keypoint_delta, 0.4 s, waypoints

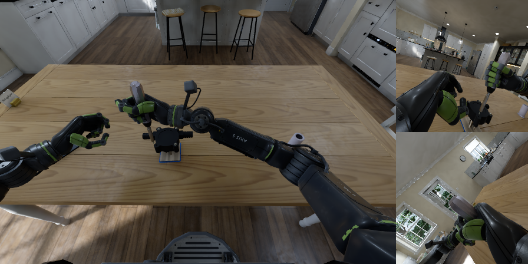R -208 284 296, -87 -2 -50, -50 -6 87, 0, tips 35 65 101, 20 41 66, 5 39 66, -10 34 62, -22 33 58. L -263 371 313, 88 40 25, 9 38 -92, 5, tips 17 -33 107, 18 -62 108, 6 -43 74, -10 -40 66, -21 -39 60. Base. Head 0 50. Camera 580, 0 77 64, 100 0 0

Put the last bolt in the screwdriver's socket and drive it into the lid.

R501509500499502501499502501t500502499i500505491m500505489r499511493l500508491 L493463519482535461495533459t501500500i500501500m500500500r500500500l500500500 B500500500
